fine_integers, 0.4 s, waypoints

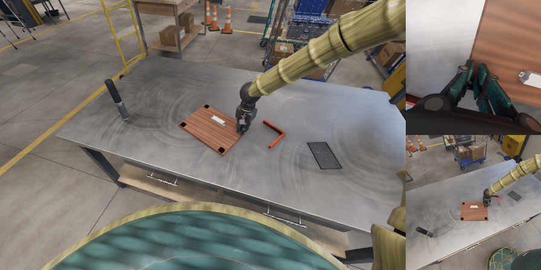R 722 -78 32, 5 -4 -100, 51 86 -1, 13. Camera 126 14 664, 63 12 -77, 19 -98 0
72156,-7831,3226,8060,29728,-346,1302

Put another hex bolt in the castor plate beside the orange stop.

72180,-7866,3669,8067,29731,-338,1244
